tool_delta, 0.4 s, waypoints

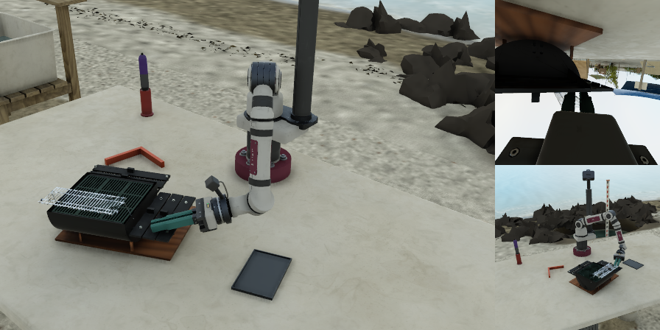R -199 751 1059, -97 22 -11, 11 0 -99, 6. Camera 839, 1 49 87, 100 -1 0

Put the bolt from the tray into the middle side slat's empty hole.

R497500499500501499513
